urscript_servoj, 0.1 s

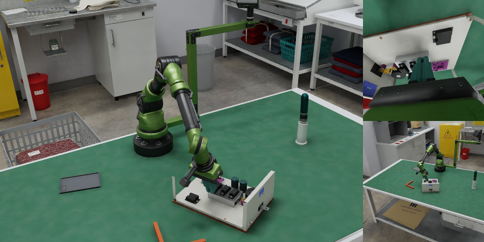R joints 2 41 -6 85 -1 81 -158, 454 12 69, -16 31 -94, -89 -45 1, 5. Camera 1417 -569 905, -79 40 -46, 47 88 -4
servoj([0.0360, 0.7165, -0.1103, 1.4809, -0.0114, 1.4050, -2.7512])
rq_move(242)

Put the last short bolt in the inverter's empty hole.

servoj([0.0369, 0.7228, -0.1095, 1.4768, -0.0101, 1.4024, -2.7510])
rq_move(240)
